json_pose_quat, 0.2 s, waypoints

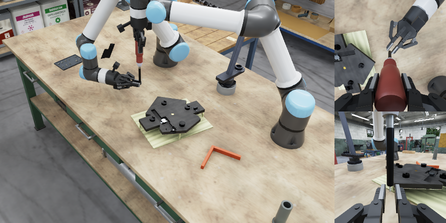R 418 -244 96, -50 87 2, 87 50 -1, 15. L 409 -225 306, 0 -2 -100, -37 -93 2, 36. Camera 1241 849 1063, -53 -55 -64, -74 67 4
{"right": {"position": [0.418, -0.244, 0.096], "rotation": [0.619, -0.353, -0.605, -0.355], "gripper": 0.015}, "left": {"position": [0.409, -0.225, 0.306], "rotation": [0.008, 0.982, -0.190, 0.001], "gripper": 0.036}}

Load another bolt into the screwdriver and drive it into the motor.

{"right": {"position": [0.420, -0.248, 0.096]}, "left": {"position": [0.410, -0.223, 0.309], "rotation": [0.008, 0.982, -0.190, 0.002], "gripper": 0.027}}
